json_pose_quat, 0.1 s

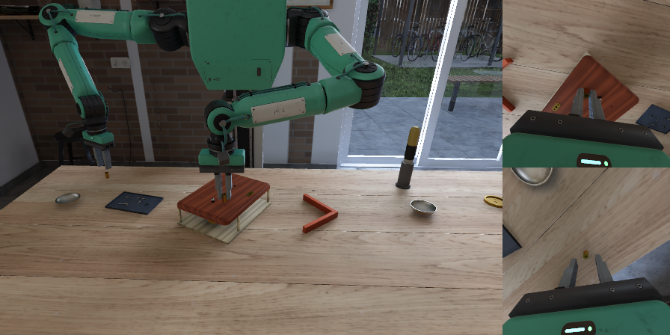R 261 -481 55, 1 0 -100, -50 -86 0, 35. L 553 -12 110, -1 1 -100, -1 -100 -1, 11. Base. Camera 1284 92 537, -90 -4 -43, -4 100 -1
{"right": {"position": [0.261, -0.481, 0.055], "rotation": [0.000, -0.966, 0.260, -0.003], "gripper": 0.035}, "left": {"position": [0.553, -0.012, 0.110], "rotation": [0.003, -1.000, 0.003, 0.003], "gripper": 0.011}, "base": [0.000, 0.000, 0.000]}

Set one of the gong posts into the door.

{"right": {"rotation": [0.000, -0.965, 0.261, -0.004]}, "left": {"position": [0.554, -0.011, 0.101], "rotation": [0.003, -1.000, 0.001, 0.004], "gripper": 0.000}}
